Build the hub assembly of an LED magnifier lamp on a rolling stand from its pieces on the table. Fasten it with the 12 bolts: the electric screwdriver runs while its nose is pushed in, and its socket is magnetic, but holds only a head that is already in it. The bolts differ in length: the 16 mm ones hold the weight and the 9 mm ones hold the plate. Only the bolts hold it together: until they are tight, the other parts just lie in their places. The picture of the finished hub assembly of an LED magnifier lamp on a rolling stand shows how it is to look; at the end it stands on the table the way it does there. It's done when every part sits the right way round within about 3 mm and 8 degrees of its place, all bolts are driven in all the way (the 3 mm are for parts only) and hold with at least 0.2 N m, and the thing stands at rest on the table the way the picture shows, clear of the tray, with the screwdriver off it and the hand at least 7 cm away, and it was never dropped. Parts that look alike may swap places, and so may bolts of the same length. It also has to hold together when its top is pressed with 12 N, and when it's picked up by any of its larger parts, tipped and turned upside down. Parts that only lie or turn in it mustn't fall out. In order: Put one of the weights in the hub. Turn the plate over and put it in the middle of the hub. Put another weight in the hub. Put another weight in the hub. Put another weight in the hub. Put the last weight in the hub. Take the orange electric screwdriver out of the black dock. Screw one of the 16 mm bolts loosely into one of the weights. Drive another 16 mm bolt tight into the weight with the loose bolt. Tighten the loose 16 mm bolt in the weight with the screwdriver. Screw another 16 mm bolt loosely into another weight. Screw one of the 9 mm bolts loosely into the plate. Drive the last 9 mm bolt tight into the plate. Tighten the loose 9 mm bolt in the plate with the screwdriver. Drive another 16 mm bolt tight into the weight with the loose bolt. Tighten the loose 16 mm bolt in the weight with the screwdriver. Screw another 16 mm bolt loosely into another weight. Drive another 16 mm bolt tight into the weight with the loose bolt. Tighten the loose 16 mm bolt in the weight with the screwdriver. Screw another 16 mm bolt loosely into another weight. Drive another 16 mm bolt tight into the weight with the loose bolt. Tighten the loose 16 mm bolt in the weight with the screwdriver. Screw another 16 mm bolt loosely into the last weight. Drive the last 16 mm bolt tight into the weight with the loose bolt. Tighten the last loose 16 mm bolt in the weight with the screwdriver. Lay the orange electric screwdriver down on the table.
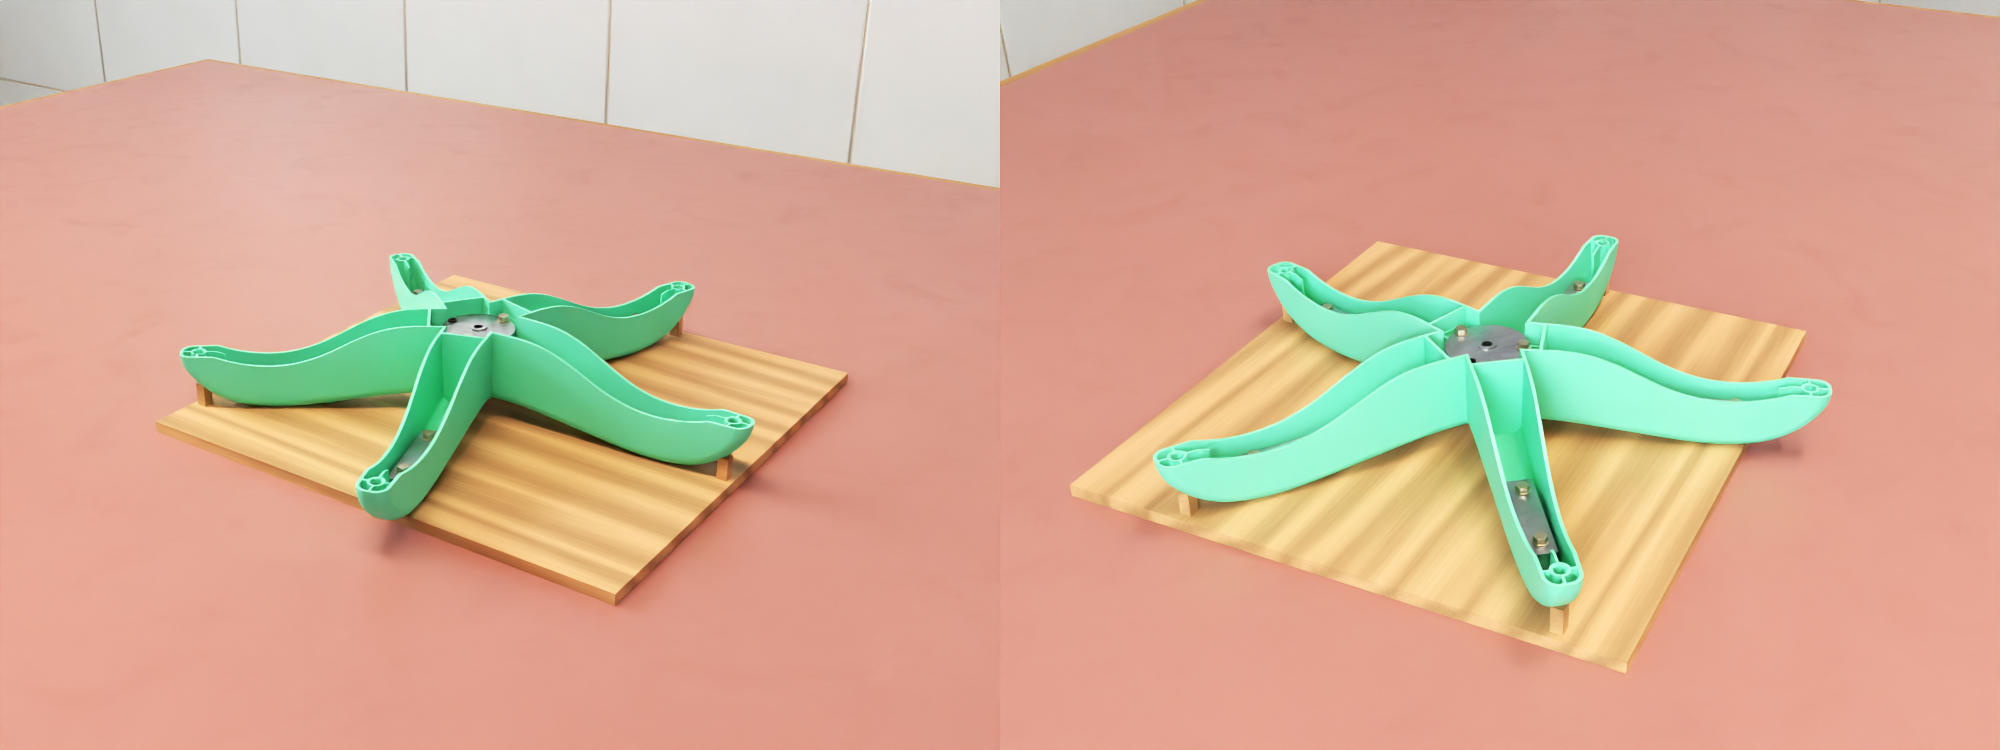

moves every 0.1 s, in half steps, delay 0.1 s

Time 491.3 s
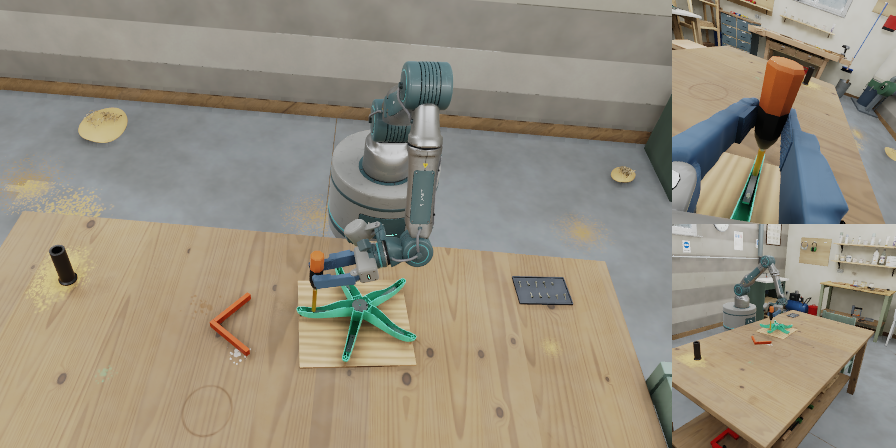C545 R501776492404524488488500599031e560676544

R500502502
hold
hold
R500504500
hold
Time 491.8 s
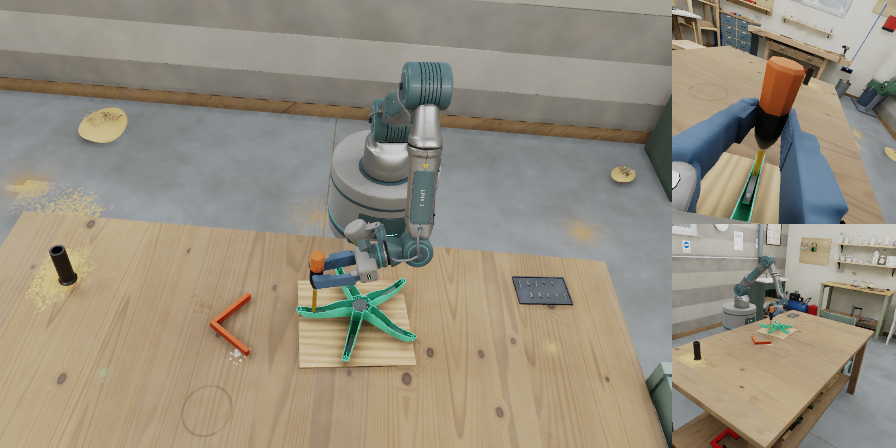C545 R501776492404524488488501599031e560676544

hold
hold
hold
hold
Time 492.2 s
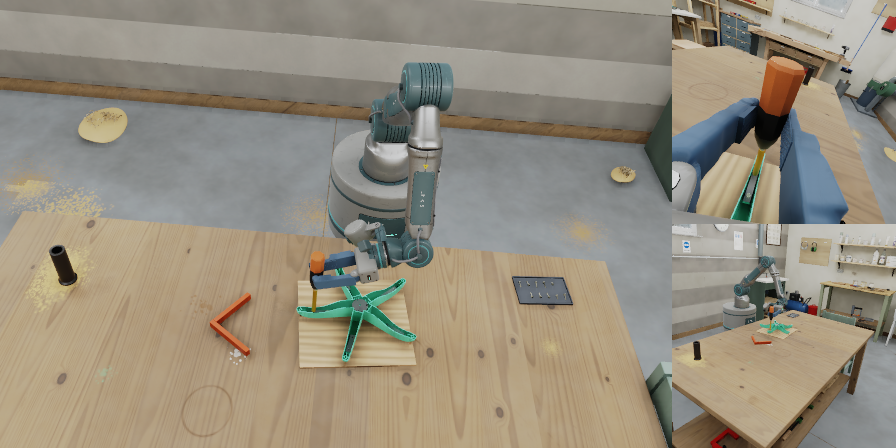C545 R501776492404524488488500599031e560677544

hold
R500502502
hold
hold
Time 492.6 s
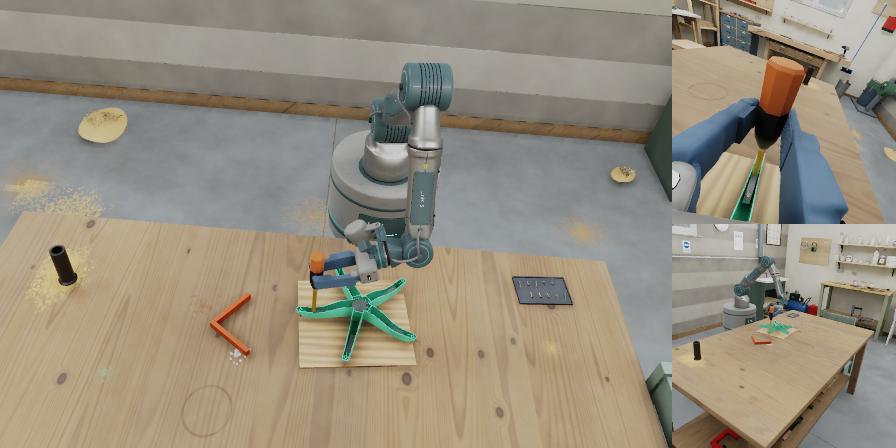C545 R501776492404524488488500599031e560677544

hold
hold
R498502500
hold
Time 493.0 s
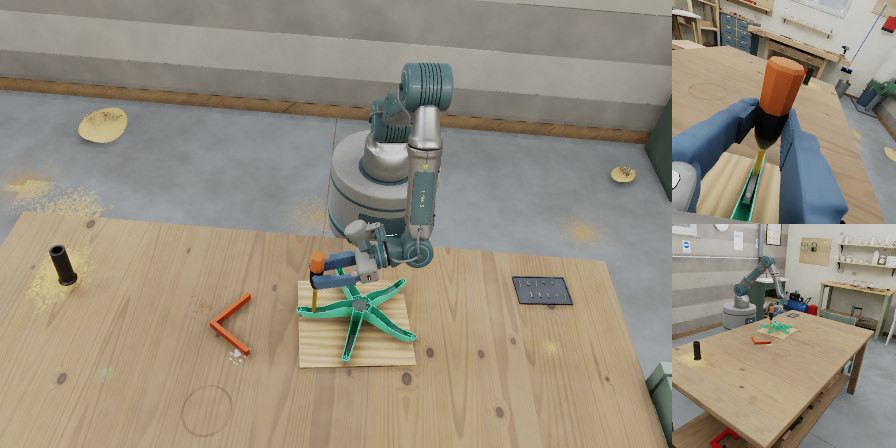C545 R501776492404524488488500599031e560677544

R498502502
R500502502
R500504502
hold
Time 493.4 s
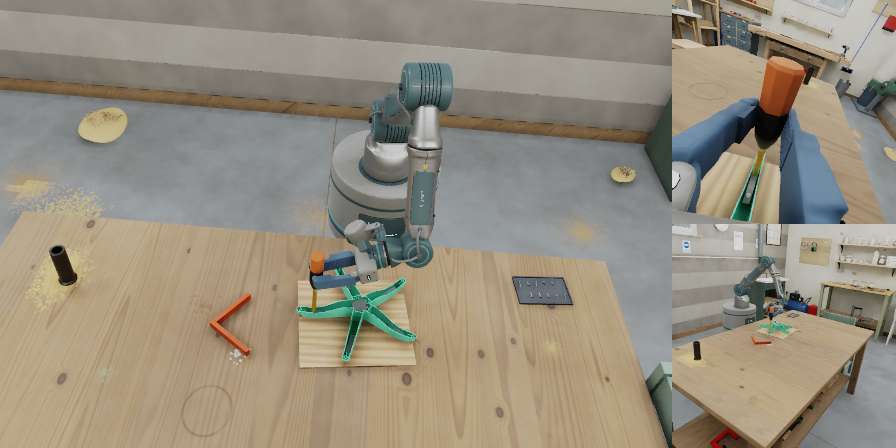C545 R501776492404524488488500599031e560677544

hold
hold
hold
hold
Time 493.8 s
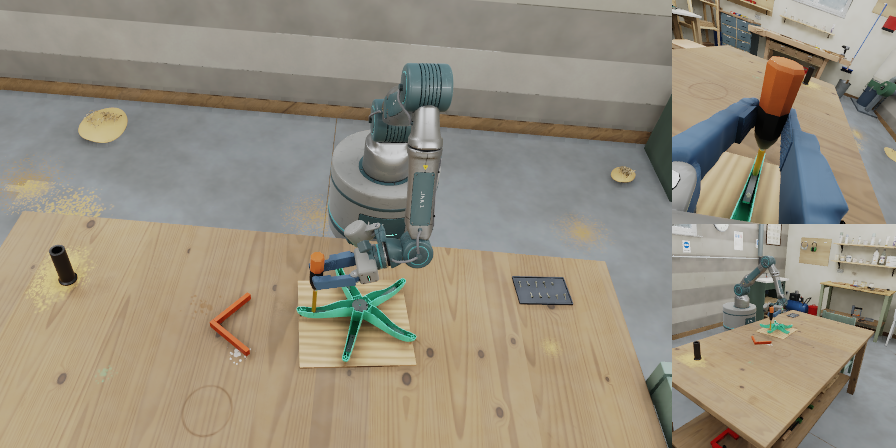C545 R501776492404524488488500599031e560677544

hold
hold
hold
hold
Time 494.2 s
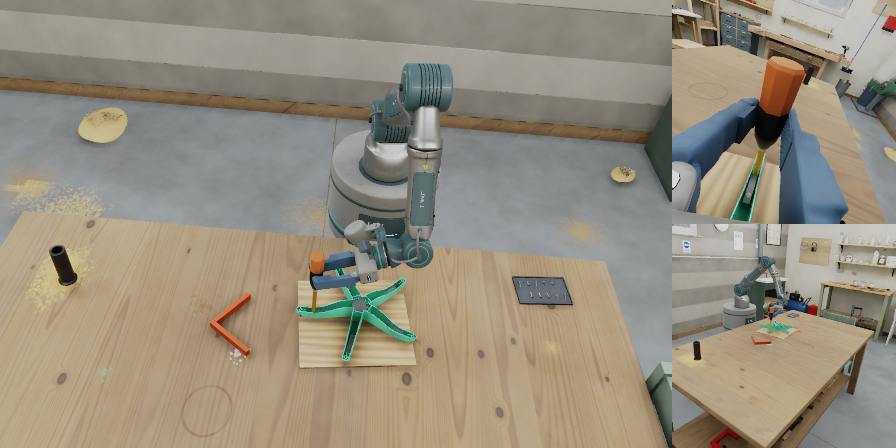C545 R501776492404524488488500599031e560677544

hold
R500502502
hold
R498502502
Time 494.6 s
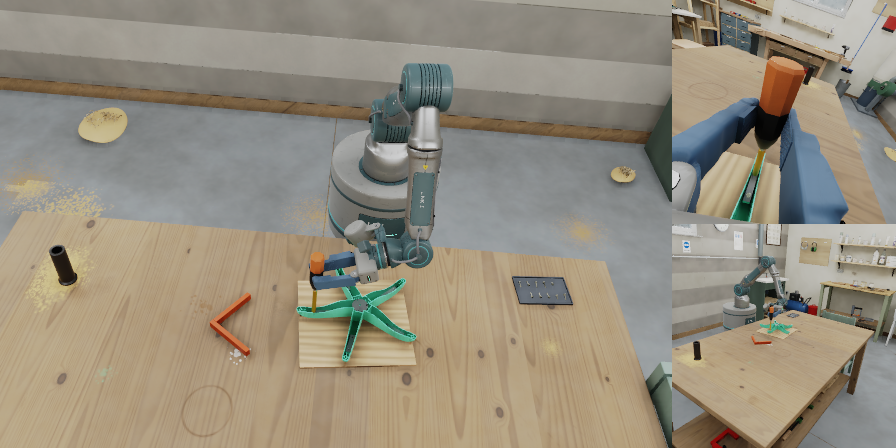C545 R501777492404524488488500599031e560677544

R498502502
R498502502
hold
hold
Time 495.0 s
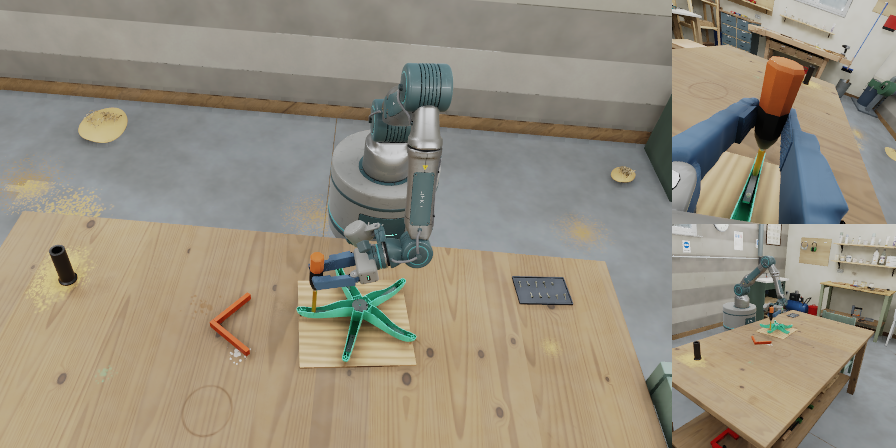C545 R501777492404525488488500599031e560677544

hold
R500502502
hold
hold
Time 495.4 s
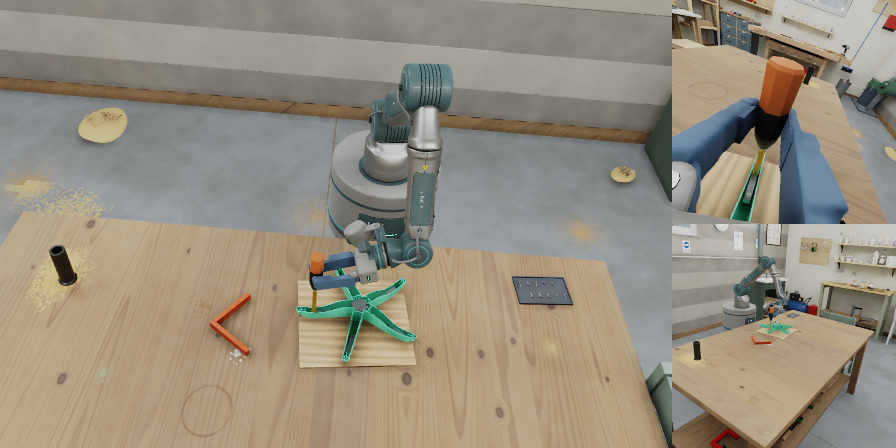C545 R501777492404524488488500599031e560677544

R500502502
hold
hold
R500502502
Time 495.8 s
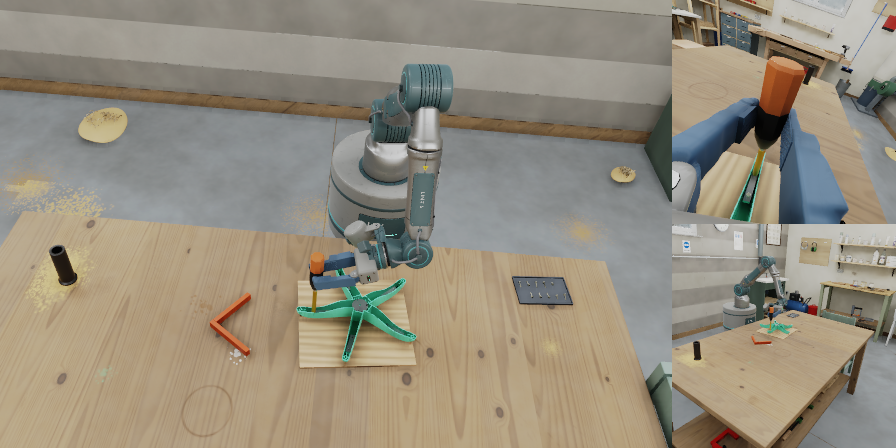C545 R501777492404524488488501599031e560677543

hold
R500504500
hold
hold
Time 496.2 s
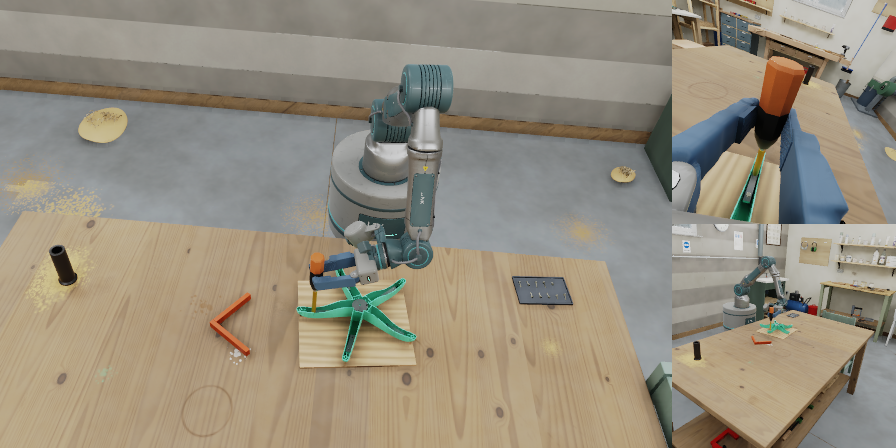C545 R501777492404524488488500599031e560677543

hold
R500502502
hold
hold
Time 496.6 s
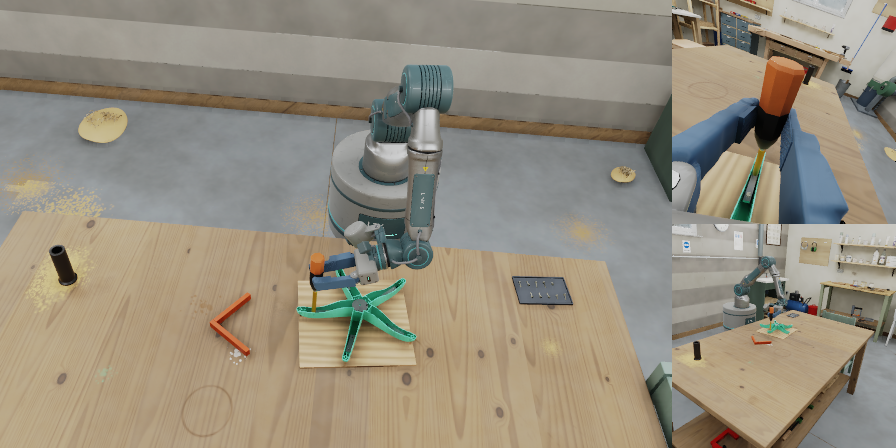C545 R501777492404524488488500599031e560677543

hold
hold
hold
hold
